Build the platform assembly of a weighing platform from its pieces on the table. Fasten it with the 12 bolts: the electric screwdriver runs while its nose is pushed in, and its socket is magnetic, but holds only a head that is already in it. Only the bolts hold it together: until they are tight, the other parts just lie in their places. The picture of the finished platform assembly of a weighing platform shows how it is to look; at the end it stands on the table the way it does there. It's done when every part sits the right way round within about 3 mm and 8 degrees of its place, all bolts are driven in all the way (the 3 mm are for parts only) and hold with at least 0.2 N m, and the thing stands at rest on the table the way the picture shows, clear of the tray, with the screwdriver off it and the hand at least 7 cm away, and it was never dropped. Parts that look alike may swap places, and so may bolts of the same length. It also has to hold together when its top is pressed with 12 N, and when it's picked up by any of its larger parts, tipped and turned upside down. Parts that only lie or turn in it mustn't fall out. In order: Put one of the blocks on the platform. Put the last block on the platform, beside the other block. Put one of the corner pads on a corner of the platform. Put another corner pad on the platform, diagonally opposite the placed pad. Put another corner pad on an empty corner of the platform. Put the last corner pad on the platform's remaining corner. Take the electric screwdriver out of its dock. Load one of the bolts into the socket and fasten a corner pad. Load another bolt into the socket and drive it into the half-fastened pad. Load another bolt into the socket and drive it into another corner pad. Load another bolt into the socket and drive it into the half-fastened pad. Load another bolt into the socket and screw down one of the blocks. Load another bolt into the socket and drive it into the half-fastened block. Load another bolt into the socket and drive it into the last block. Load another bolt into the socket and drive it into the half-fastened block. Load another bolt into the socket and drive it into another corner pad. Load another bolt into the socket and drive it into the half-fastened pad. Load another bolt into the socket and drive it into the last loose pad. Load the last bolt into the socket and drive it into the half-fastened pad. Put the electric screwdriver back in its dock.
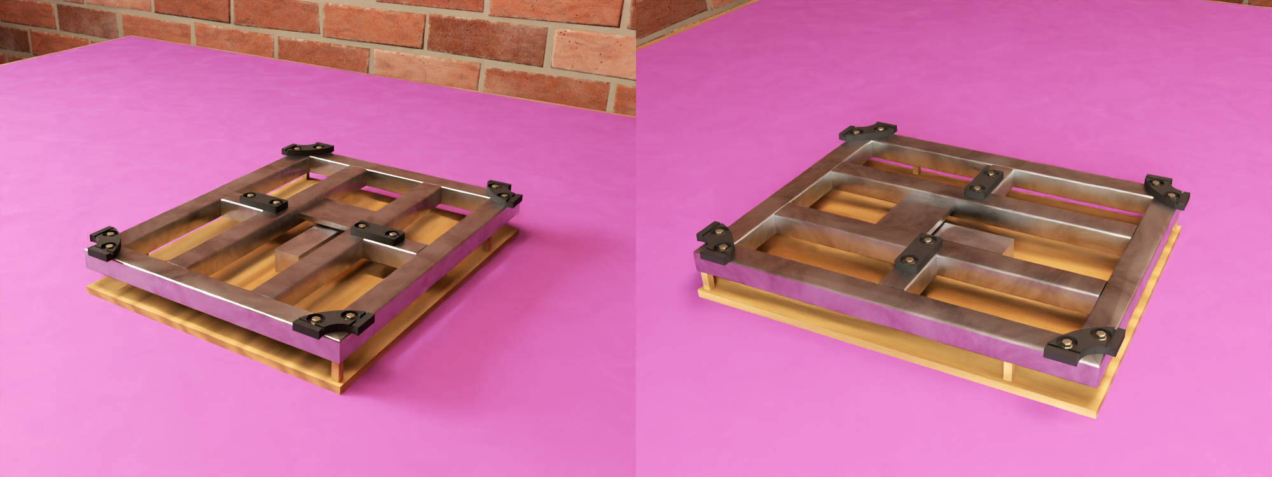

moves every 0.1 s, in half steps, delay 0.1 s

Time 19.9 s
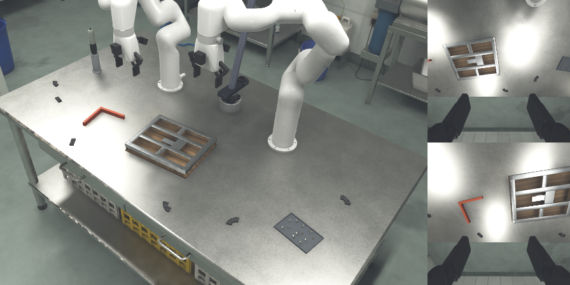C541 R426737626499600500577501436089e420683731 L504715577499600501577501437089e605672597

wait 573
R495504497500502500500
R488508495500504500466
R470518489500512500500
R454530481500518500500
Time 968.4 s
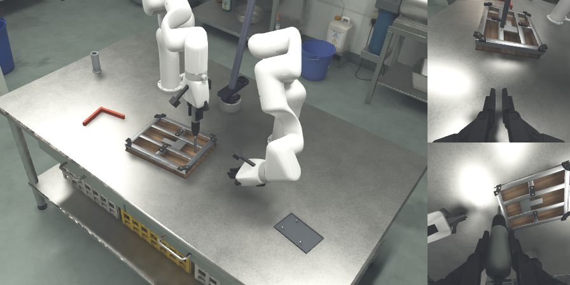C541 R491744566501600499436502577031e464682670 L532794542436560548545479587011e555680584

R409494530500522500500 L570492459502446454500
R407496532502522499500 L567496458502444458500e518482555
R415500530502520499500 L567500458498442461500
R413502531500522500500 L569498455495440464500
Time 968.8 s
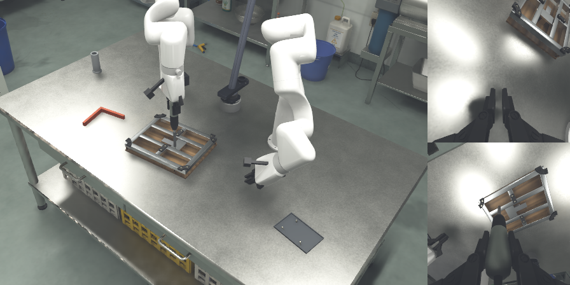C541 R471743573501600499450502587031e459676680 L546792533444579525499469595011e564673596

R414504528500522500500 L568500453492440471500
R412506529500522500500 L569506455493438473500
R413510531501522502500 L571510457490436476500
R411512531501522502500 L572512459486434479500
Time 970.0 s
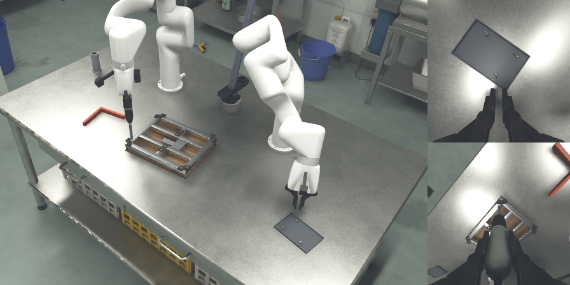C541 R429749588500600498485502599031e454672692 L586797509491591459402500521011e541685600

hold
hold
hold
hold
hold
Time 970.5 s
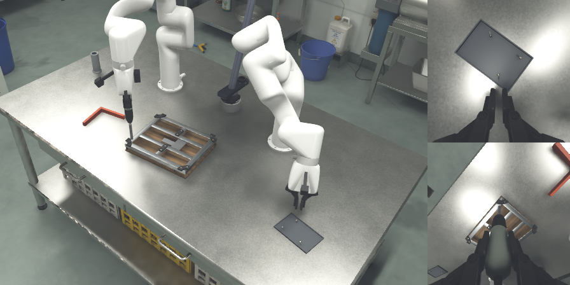C541 R429749588501600499485501599031e454672691 L587798509492590458402501519011e541685600

hold
hold
hold
hold
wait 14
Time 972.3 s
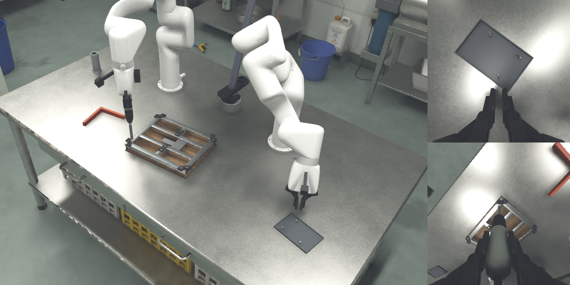C541 R429749588501600499485501599031e454672691 L587798509492590458402501519011e541685600

hold
hold
hold
hold
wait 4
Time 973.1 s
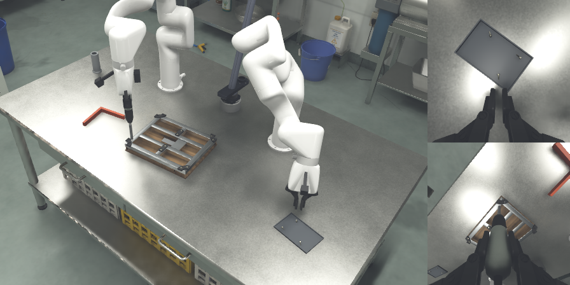C541 R429749588501600499485501599031e454672691 L587798509492590458402501519011e541685600

hold
hold
hold
hold
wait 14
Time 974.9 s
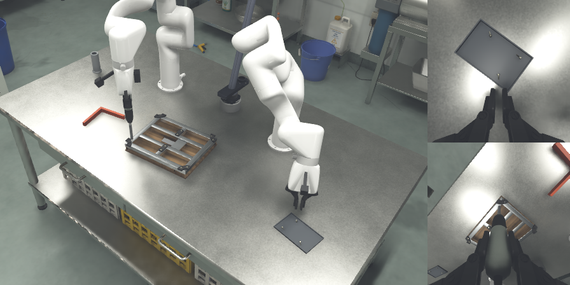C541 R429749588501600499485501599031e454672691 L587798509492590458402501519011e541685600

hold
hold
hold
hold
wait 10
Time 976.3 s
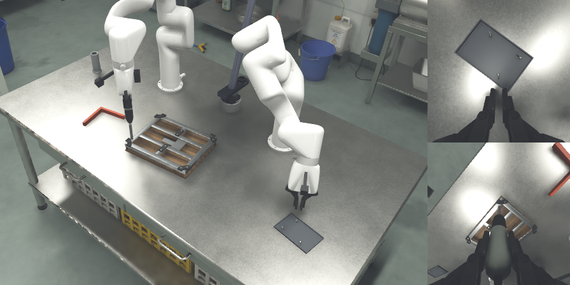C541 R429749588501600499485501599031e454672691 L587798509492590458402501519011e541685600

hold
hold
hold
hold
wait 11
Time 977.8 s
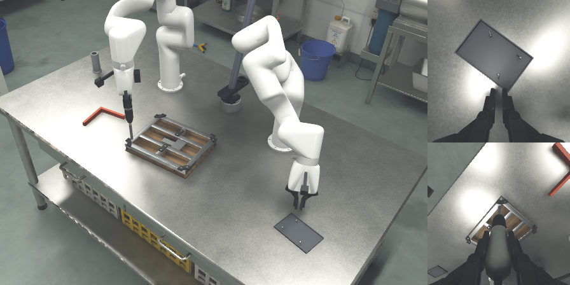C541 R429749588501600499485501599031e454672691 L587798509492590458402501519011e541685600

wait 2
R498500501 L499502498
R491504498 L497504490
R487510499 L495506483
R487512499 L494508469500498500500
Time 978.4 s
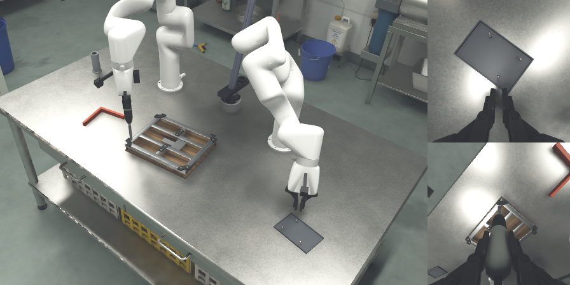C541 R428749588500600499485501599031e454672691 L586798507492590458402501519011e541685599

R493510498 L492512461500496500500
R496508499 L491514459
R498506501 L494514469500498500500
R500504500 L496514478
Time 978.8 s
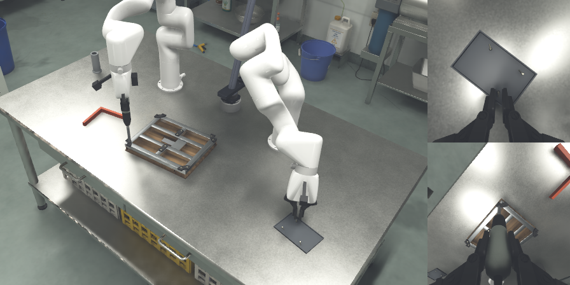C541 R426752588501600499485501599031e453673690 L585801499493591458402501518011e539688592

R500504500 L497514490
R502504499 L499512498
L499508498
L500508500
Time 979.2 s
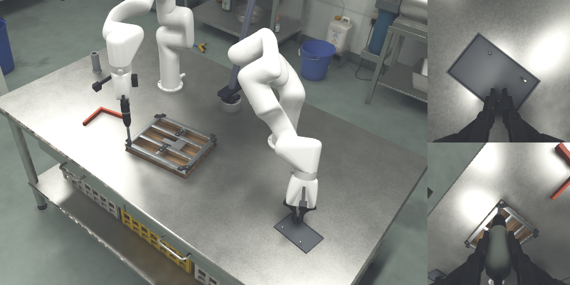C541 R426753588501600499485501599031e453673690 L584804497493591458401501517011e537691588

L500508500
L500506500
L499502498
hold
hold
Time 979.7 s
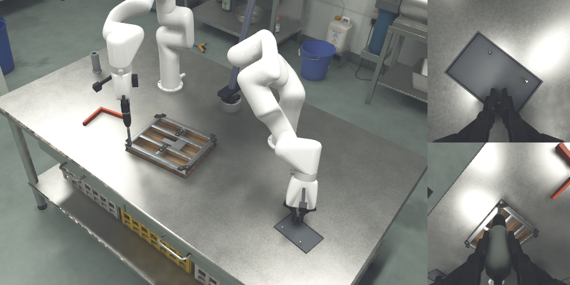C541 R426753588501600499485501599031e453673690 L584805497493591458401501517011e537692587

hold
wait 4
R500502500 L498500501
R498506501 L501498502
R500510500 L501498502
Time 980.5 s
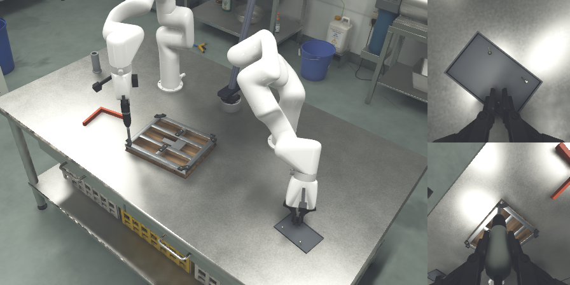C541 R426754587500600498485502599031e453673690 L584805497493591458401501517011e537692587

R500508500
R500512500 L498502501
R501516502
R501518502 L500502500
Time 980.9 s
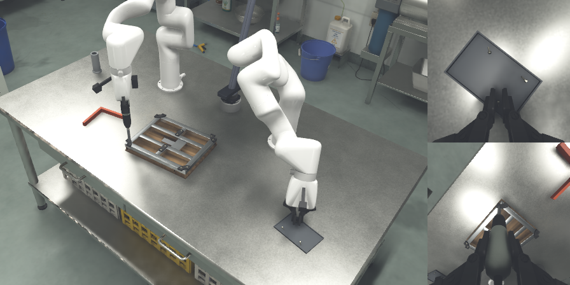C541 R426755587501600499485501599031e453673689 L584805497493590458401501517011e537691587

R501518502 L500502500
R500518500
hold
hold
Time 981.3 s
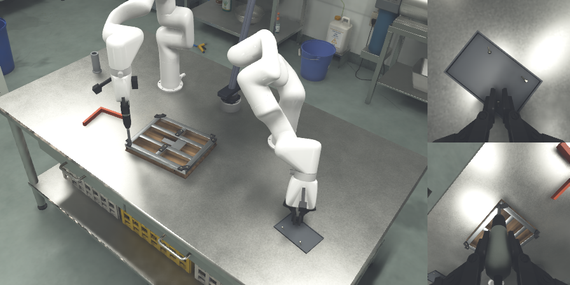C541 R426755587501600499485501599031e453673689 L584805497493590458401501517011e537692587

hold
hold
hold
hold
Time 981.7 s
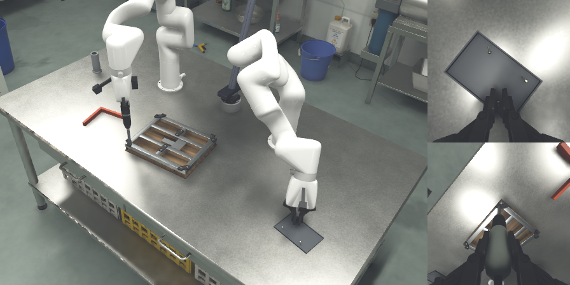C541 R426755587501600499485501599031e453673689 L584805497493590458401501517011e537692587

R501516502
hold
hold
hold
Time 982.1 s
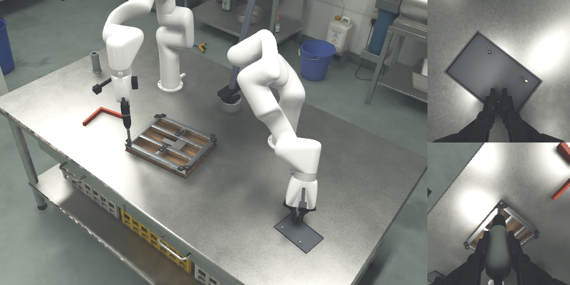C541 R426755587501600499485501599031e453673689 L584805497493590458401501517011e537692587

hold
R501516502
hold
hold
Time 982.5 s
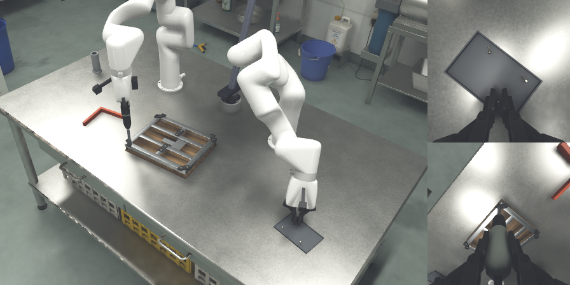C541 R426756587501600499485501599031e453673689 L584805497493590458401501517011e537692587

hold
hold
hold
hold
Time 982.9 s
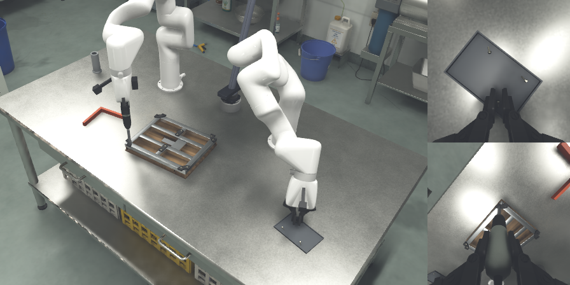C541 R426756587501600499485501599031e453673689 L584805497493590458401501517011e537692587

hold
hold
R501516502
hold
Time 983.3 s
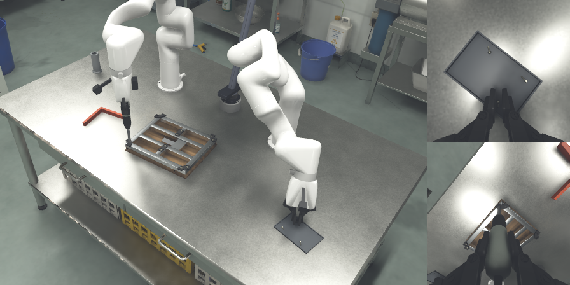C541 R426756587501600499485501599031e453673689 L584805497493590458401501517011e537692587

hold
hold
hold
hold
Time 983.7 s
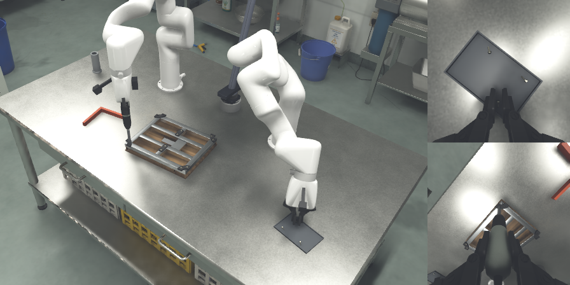C541 R426756587501600499485501599031e453673689 L584805497493590458401501517011e537692587

hold
hold
hold
hold
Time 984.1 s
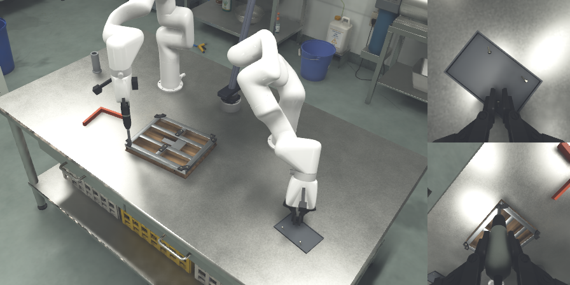C541 R426756587501600499485501599031e453673689 L584805497493590458401501517011e537692587

hold
hold
hold
hold
